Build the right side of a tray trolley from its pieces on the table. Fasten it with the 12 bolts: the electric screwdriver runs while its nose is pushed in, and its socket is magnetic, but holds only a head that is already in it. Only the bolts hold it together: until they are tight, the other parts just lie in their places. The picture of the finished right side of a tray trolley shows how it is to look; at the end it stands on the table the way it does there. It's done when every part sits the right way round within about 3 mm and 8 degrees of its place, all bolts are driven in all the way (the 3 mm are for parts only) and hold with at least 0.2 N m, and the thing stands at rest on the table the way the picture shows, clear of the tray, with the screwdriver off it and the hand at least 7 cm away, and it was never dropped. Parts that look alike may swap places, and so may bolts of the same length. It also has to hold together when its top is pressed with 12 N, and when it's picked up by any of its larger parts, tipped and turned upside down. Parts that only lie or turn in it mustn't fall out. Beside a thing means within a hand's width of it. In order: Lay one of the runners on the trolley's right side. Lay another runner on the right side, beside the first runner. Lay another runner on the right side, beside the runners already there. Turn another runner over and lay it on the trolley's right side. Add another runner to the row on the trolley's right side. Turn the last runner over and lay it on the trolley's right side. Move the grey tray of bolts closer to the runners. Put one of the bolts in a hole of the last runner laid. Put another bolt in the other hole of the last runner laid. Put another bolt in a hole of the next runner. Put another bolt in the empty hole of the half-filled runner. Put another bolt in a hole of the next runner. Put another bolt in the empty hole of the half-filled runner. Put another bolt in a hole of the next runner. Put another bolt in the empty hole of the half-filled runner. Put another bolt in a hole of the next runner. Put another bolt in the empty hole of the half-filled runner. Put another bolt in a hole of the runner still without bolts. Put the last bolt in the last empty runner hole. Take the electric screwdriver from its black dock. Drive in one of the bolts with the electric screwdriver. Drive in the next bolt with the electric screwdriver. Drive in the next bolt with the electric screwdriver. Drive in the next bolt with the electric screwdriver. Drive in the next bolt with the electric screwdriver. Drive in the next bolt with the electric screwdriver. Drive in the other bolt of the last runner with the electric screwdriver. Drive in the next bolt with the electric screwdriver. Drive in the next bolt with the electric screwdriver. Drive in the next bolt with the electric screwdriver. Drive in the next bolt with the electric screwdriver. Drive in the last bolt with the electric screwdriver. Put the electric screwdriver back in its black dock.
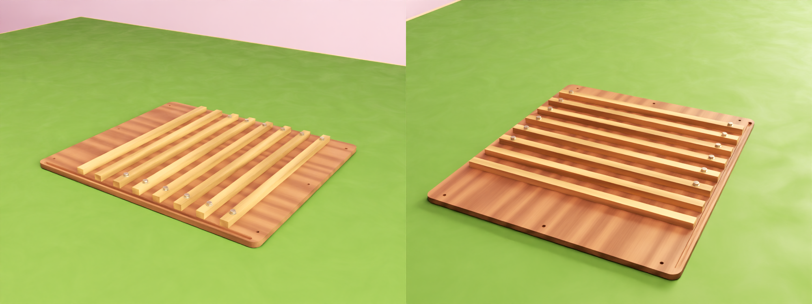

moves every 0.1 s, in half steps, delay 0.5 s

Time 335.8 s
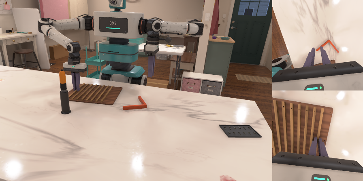C521 R412619551499600500401499515009e357527595 L524582523500600500469500405025e589520561

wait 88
R500502500500500500514
R500502500500500500508
hold
hold
hold
hold
L500500500500500500475
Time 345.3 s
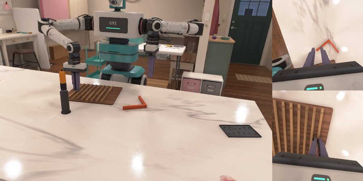C521 R412619551499600500401499515009e357527595 L524582523500600500469500405025e589520561

R500482500 L517506488497506499500
R498458501500500500508 L541512472492514494500
R482440508e481464521 L566518456489522491500
R457434518 L581522445486528490500
R440440528 L586524439484530488500
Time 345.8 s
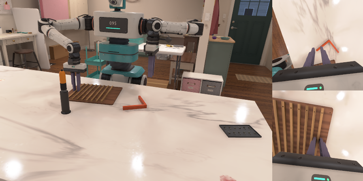C521 R412620551499600500401499515017e357527595 L524582523500600500469500405025e589520561

R429452535 L585524437484530488500
R424456537501500497500 L585524437484530488500
R422454538 L587522439483530486500
R424454537 L587520439483530486500
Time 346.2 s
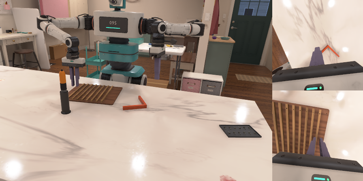C521 R409609552499600500401499515017e355523597 L535585516504600494457496410000e591521564

R426454536 L585520437484530488500
R424454537501500502500 L584522440484530488500
R422454539 L584524442483532486500
R434460536 L582522440482532489500
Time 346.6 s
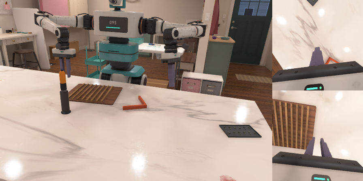C521 R393598560500600500401500515025e345517613 L553591502510598481437491423000e596522571

R448470529 L583522438482530489500
R469484516 L584522440482530489500
R489494506 L582520440484530488500
L580522443484530488500
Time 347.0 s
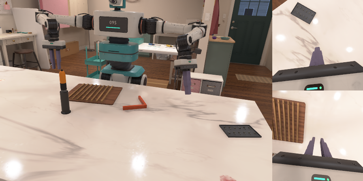C521 R374587569500600499401500515025e337515635 L574596487513593465418490443000e599523577

L578522442482532489500
L576520442484530488500
L570518444484526490500
L559524450487522492500
